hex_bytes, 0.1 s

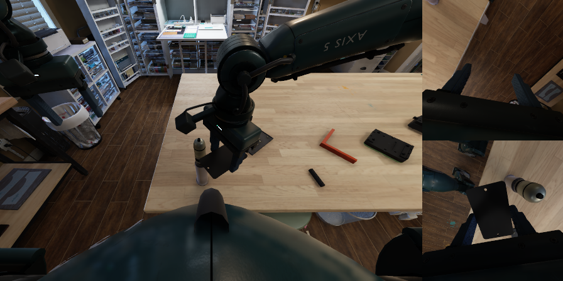R 31 290 209, -4 100 0, -60 -2 80, 61. L -319 225 282, 0 100 1, -94 0 -34, 77. Base. Head 0 48. Camera 1266, 0 74 67, 100 0 0

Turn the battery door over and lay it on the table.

8037F884180C7EE7FB88A7FC8058028008008004C4800800800800800
